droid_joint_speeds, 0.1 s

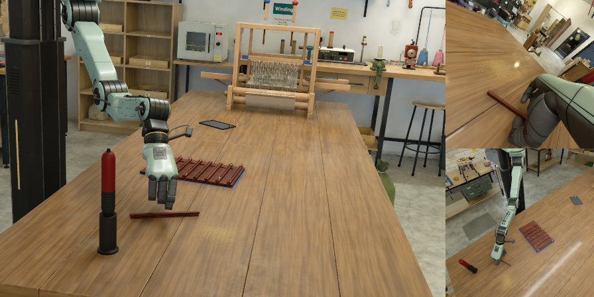R joints 42 49 51 -11 -65 18, 661 -547 29, 0 0 -100, 52 -86 -1, 22, tips 22 28 129, 23 85 130, 8 52 89, -14 48 80. Torso joints 516. Base. Camera 1140 -1741 566, -26 93 -28, 96 29 7

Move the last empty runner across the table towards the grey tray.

[0.01, 0.00, -0.05, 0.00, 0.05, 0.00, 0.81, 0.000, 0.000, 0.000, 0.000, 0.000, 0.000, 0.000, 0.000, 0.000, 0.000, 0.000, 0.000, -0.001, 0.000, 0.000, 0.00]
